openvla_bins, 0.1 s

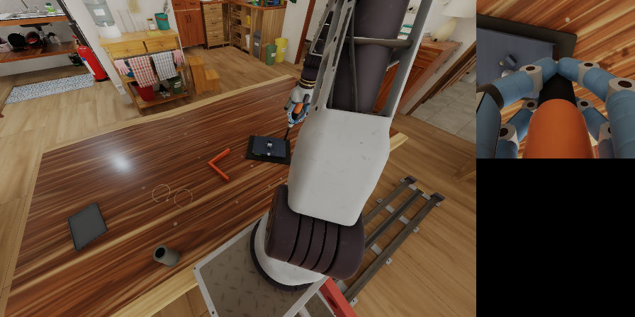R 252 -185 729, -8 66 75, 100 3 8, 0, tips 19 -6 145, 18 9 146, -18 8 146, -18 -6 146. Base. Head -34 50. Camera 1359, 0 -64 -77

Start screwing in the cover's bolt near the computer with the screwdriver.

126 128 127 130 131 125 0 128 128 128 128 128 128 128 128 128 128 128 128 128 128 128 128 128
